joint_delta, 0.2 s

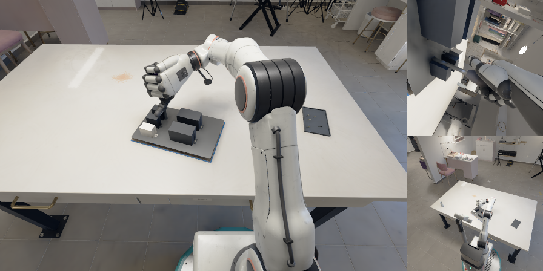R joints -11 37 76 28 124 121, 603 379 159, 19 94 -28, -98 19 -1, 0, tips 93 135 113, 30 46 98, 8 46 82, -16 46 78, -41 59 63. Torso joints 290. Base. Head 0 50. Camera 19 157 592, 64 0 -77, 0 -100 0

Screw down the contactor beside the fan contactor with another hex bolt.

R501496497499506502500t498500501i500500495m500503499r500502497l500500500 B500500500
